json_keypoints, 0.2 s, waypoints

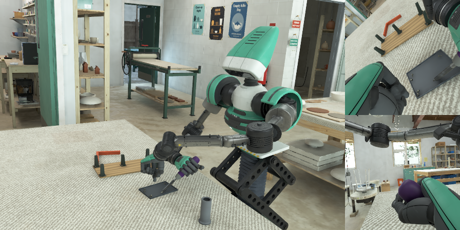R 362 90 88, -49 72 -50, 44 70 57, 0, tips 35 63 103, 20 35 71, 6 36 68, -9 32 63, -22 32 60. L 585 71 95, 0 1 -100, -15 99 1, 0, tips 21 -44 81, 17 -47 124, 6 -43 74, -10 -40 66, -22 -39 60. Base. Camera 1120 1154 686, -47 -84 -25, -88 48 5
{"right": {"points": [420.8, 4.3, 147.7, 357.4, 83.2, 82.5, 366.2, 97.1, 93.8], "thumb": [35.5, 62.6, 103.3], "index": [19.6, 35.2, 71.4], "middle": [5.6, 36.2, 68.3], "ring": [-9.3, 32.5, 62.8], "little": [-21.9, 31.5, 59.6]}, "left": {"points": [584.4, 69.1, 215.0, 583.2, 80.7, 95.2, 586.3, 60.9, 94.9], "thumb": [20.6, -43.9, 80.5], "index": [17.4, -46.7, 124.2], "middle": [5.7, -43.5, 73.9], "ring": [-9.6, -39.9, 66.0], "little": [-22.2, -39.2, 59.8]}, "base": [0.0, 0.0, 0.000]}

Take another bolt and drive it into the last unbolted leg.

{"right": {"points": [423.8, 3.8, 147.9, 360.8, 82.5, 82.0, 369.6, 96.5, 93.4], "thumb": [34.2, 64.9, 102.2], "index": [21.5, 45.3, 54.4], "middle": [6.4, 45.2, 56.3], "ring": [-10.6, 43.6, 54.8], "little": [-22.6, 41.7, 48.5]}, "left": {"points": [584.1, 69.2, 215.3, 583.0, 80.6, 95.4, 586.1, 60.9, 95.1], "thumb": [20.6, -44.0, 80.6], "index": [16.9, -48.3, 125.0], "middle": [5.7, -43.5, 74.0], "ring": [-9.6, -39.9, 66.1]}}
